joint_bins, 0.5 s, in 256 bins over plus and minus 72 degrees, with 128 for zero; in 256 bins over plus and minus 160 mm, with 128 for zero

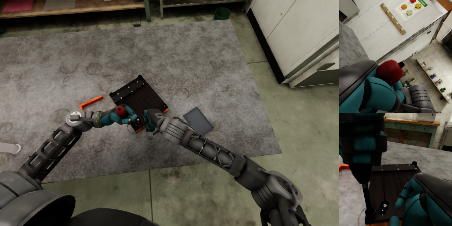R joints 46 14 -82 104 34 -51 62, 346 200 96, -30 39 -87, 80 60 0, 7, tips 18 31 107, 18 63 108, 6 43 74, -10 40 66. L joints -42 33 17 128 128 -54 -3, 302 191 238, -17 -98 2, -98 17 -1, 0, tips 35 -64 103, 20 -38 68, 6 -37 68, -9 -34 62. Torso joints 358. Base. Camera 211 22 737, 33 14 -93, 40 -92 0

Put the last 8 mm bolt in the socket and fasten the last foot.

128 128 128 128 128 128 128 19 128 128 128 128 128 128 128 128 128 128 128 128 129 128 127 126 128 128 127 0 128 128 128 128 128 128 128 128 128 128 128 128 128 128 128 128
